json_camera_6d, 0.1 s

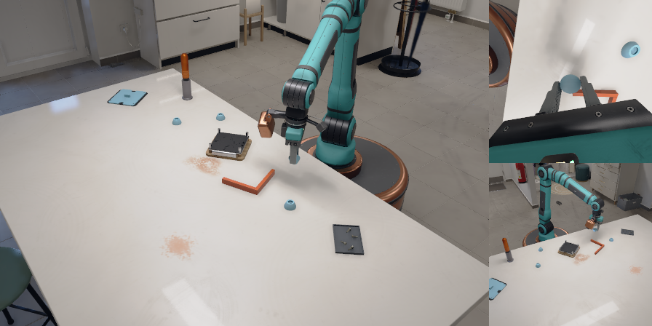R 163 -22 1518, 1 82 57, -25 55 -80, 37. Base. Camera 1691, 0 -82 -57
{"arm": {"position": [0.163, -0.022, 1.518], "rotation": [0.969, 0.131, -0.208, -0.245, 0.550, -0.798], "gripper": 0.037}, "base": [0.000, 0.000, 0.000]}

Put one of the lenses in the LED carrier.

{"arm": {"position": [0.111, -0.048, 1.543], "rotation": [0.969, 0.138, -0.203, -0.246, 0.552, -0.797], "gripper": 0.031}, "base": [0.000, 0.000, 0.000]}
